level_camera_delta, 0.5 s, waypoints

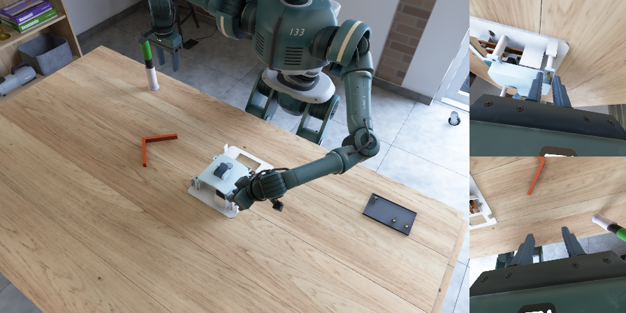R -228 761 1105, 0 100 0, -82 0 58, 53. L -2 940 677, -49 77 40, -60 3 -80, 19. Base. Camera 1027, 0 75 66, 100 0 0

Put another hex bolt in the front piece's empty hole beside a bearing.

R500500500500501499500 L514467488500499501500 B500500500
